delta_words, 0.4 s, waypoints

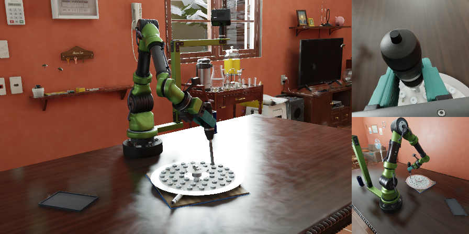R 103 291 1238, 64 64 43, 66 -17 -73, 36. Camera 1228, -1 21 98, 100 3 0

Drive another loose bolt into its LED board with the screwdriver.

R right 1 down 2 near 2 tipaway 1 tipleft 1 close 10
